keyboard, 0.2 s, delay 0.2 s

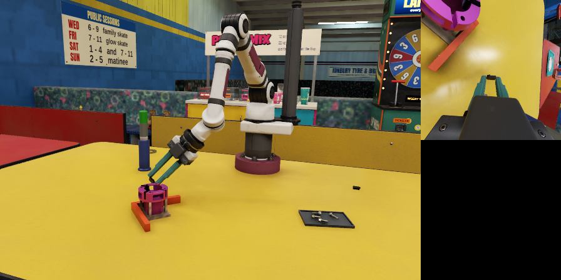R -154 294 872, -68 73 7, -66 -65 39, 21. Camera 340, 0 20 98, 100 -2 0

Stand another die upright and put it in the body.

> d1 s4 k6 e6 j1 x4
